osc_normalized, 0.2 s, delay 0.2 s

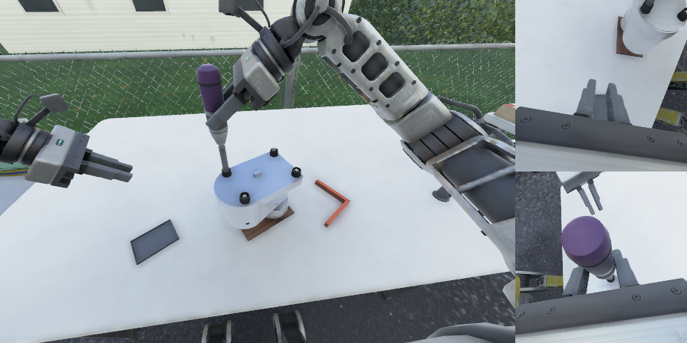R 423 33 345, 1 74 -67, 100 0 1, 36. L 419 251 227, 22 -61 -76, -94 -34 -1, 18. Base. Head -7 45. Camera 120 -10 496, 70 -8 -71, -12 -99 0

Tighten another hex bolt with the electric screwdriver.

[0.000, -0.001, 0.017, 0.000, 0.000, 0.000, 0.52, 0.000, 0.000, 0.000, 0.000, 0.000, 0.000, 0.68, 0.000, 0.000, 0.000, 0.000, 0.000]
